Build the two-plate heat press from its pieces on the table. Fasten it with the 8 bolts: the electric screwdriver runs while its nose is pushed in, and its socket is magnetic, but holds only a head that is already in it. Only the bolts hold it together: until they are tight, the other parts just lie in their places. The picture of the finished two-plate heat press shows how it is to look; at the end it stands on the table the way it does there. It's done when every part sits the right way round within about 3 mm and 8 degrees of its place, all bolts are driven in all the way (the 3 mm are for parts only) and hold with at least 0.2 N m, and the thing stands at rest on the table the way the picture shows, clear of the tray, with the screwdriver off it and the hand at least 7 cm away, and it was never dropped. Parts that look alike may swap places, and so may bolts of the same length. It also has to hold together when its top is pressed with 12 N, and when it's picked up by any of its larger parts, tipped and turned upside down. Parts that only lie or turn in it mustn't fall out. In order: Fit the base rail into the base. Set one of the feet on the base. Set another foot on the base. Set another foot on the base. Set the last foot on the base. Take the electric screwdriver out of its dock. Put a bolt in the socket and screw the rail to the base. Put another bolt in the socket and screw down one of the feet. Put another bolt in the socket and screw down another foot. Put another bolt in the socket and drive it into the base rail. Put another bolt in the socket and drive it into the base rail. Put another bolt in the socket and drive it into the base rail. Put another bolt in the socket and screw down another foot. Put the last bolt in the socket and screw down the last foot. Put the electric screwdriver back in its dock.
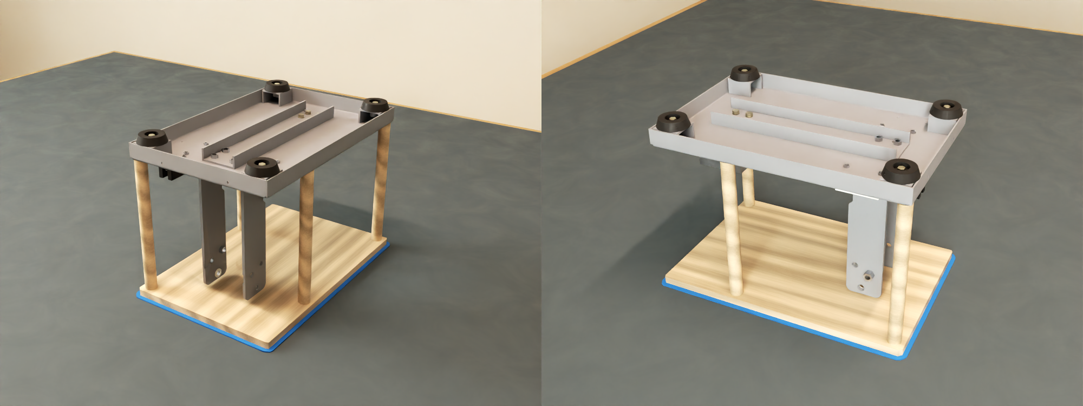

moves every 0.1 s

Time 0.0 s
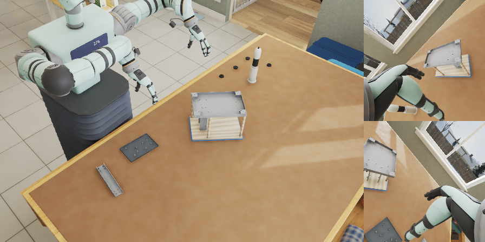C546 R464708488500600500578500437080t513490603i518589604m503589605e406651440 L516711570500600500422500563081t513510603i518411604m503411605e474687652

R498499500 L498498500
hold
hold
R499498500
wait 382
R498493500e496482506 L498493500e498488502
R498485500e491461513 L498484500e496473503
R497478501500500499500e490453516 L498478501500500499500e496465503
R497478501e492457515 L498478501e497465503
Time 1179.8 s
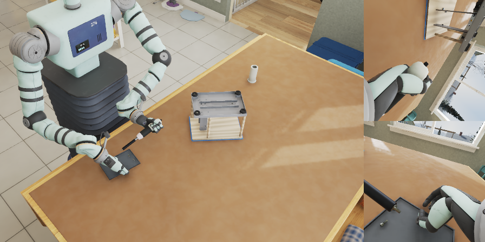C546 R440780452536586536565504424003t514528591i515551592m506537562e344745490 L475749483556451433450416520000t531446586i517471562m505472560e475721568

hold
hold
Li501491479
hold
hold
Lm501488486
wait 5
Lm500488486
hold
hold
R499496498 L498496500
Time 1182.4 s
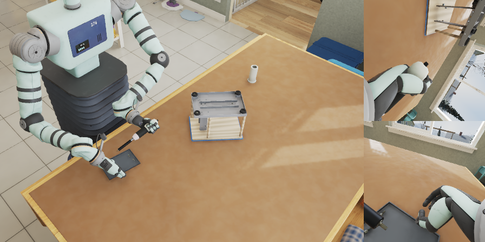C546 R438775446536586536565504424003t514528591i515551592m506537562e343742485 L471747480556451433450416520000t531446586i516471562m505472560e472721565

hold
hold
hold
Li502491479
hold
Lm499488486
hold
hold
hold
hold
Lm500488487
Li501491479
Lm501488487
hold
hold
hold
hold
hold
Lm500488486
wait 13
Li502491479
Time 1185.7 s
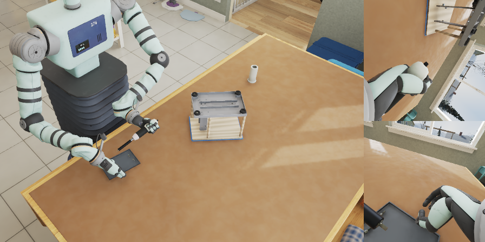C546 R438775446536586536565504424003t514528591i515551592m506537562e343742485 L471747480556451433450416520000t531446586i516471562m505472560e472721565

hold
hold
hold
hold
hold
hold
hold
Li501491479
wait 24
Li502491479
hold
hold
hold
hold
hold
hold
hold
Li501491479
hold
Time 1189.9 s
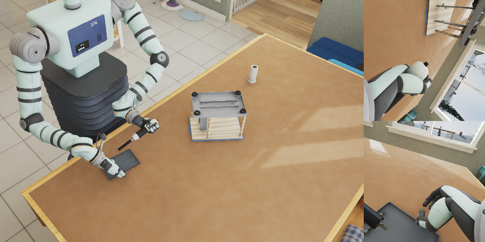C546 R438775446536586536565504424003t514528591i515551592m506537562e343742485 L471747480556451433450416520000t531446586i517471562m505472560e472721565

hold
hold
hold
hold
hold
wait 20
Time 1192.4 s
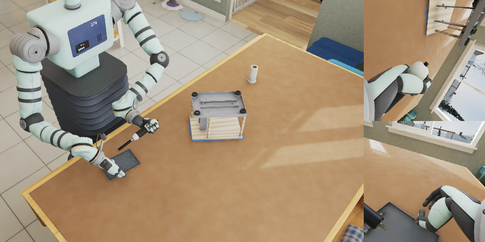C546 R438775446536586536565504424003t514528591i515551592m506537562e343742485 L471747480556451433450416520000t531446586i516471562m505472560e472721565

Li502491479
hold
hold
hold
hold
hold
hold
hold
Li501491479
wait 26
Li502491479
hold
hold
hold
hold
hold
hold
hold
Li501491479
hold
hold
hold
hold
hold
hold
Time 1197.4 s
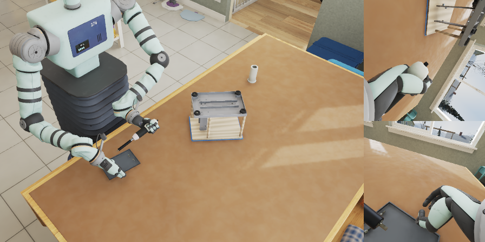C546 R438775446536586536565504424003t514528591i515551592m506537562e343742485 L471747480556451433450416520000t531446586i516471562m505472560e472721565

hold
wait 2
L503494504e505495500
L507490507
L515483513
L522474519500500500500
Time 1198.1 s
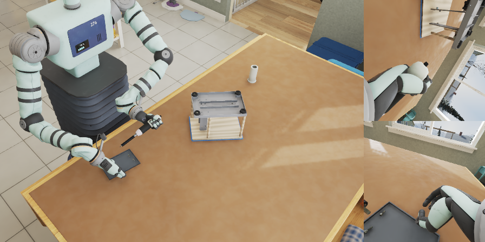C546 R438775446536586536565504424003t514528591i515551592m506537562e343742485 L476742484556451433451415520000t531446586i516471562m505472560e477718568

L526466521501500499500e532479519
L527460521502500497500
R500498503500496499500 L523455516504500494500e528471514
R501497506499490499500 L518450510507500491500
R502497507498486499500 L514448506509499488500e519466504
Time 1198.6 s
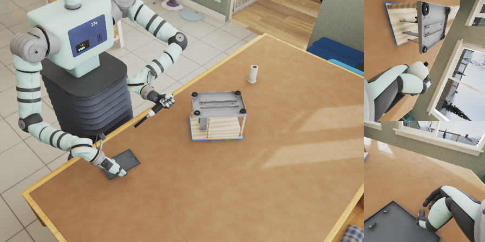C546 R439775448533586538572503431003t514528591i515551592m506537562e343742483 L488719492550453428442420512000t531446586i516471562m505472560e493704577

R502497509498484498500 L512448504509499487500
R502496509498482498500 L511446502509500487500e515462502
R503496510497481498500 L510446502510500488500
R503495510497482498500 L514449504510500487500e512461508
R502495510498482498500 L520453505510500486500
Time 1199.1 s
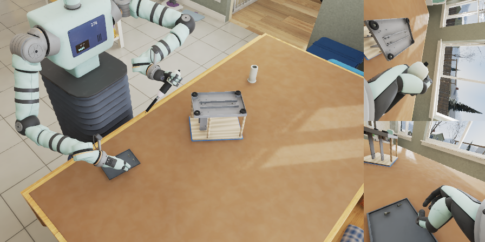C546 R440774452522587543591497459003t514528591i515551592m506537562e343738476 L495692493538456419423436499000t531446586i516471562m505472560e501683580

R502495510498482498500 L531465506511500486500
R502496510498482498500e511497493 L542478508511500487500e510479530
R503496510498482498500 L548488509510500487500i502491479
R503497510498482499500 L551496510510500487500
R503496510497482499500 L551499511511500488500e504491528
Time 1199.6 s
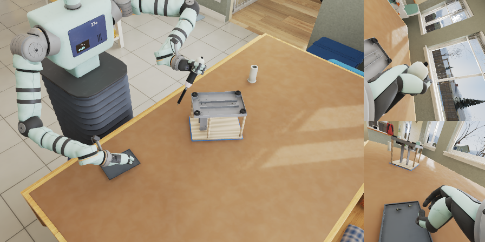C546 R441772458510589545599493493003t514528591i515551592m506537562e348735472 L519684496528465411410459487000t531446586i517471562m505472560e506673595

R502496510497482498500 L550499511511500488500
R501496510498482498500 L550498510510500488500
R502495510498482498500 L550498510510501488500e500493514
R503496510498482498500 L549503510511501487500
R503496510498482498500 L546510510512500487500i501491479
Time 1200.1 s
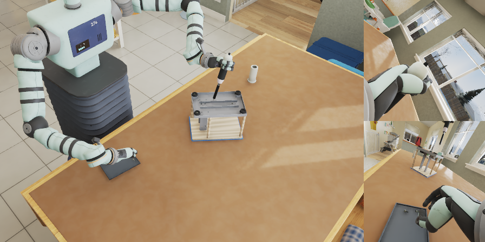C546 R443771463498591542596489527003t514528591i515551592m506537562e356732468 L546686501520477405403485483000t531446586i517471562m505472560e507670605

R502497510498482499500 L539520509511500488500
R502498509497483499500 L531527506510500489500
R501503507498488499500 L520525504508499492500
R500508504 L511518503505499495500
R499506502 L504508502503500497500
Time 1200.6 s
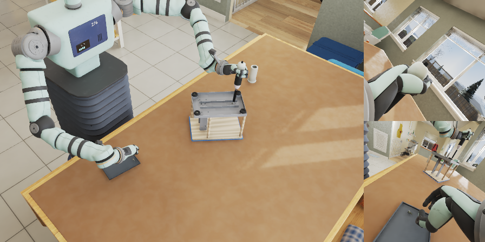C546 R444773466491592539588489547003t514528591i515551592m506537562e363730467 L559697503518487402402502482000t531446586i516471562m505472560e506677604

hold
R498499500
hold
hold
hold
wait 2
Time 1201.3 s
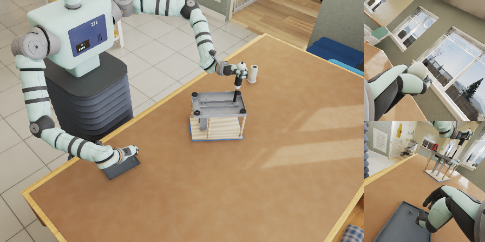C546 R444774466491592539588489547003t514528591i515551592m506537562e363731467 L559698503518488402402503482000t531446586i516471562m505472560e506677604

L498498501501500500500
hold
hold
L499497500
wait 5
Lm500488487
hold
hold
hold
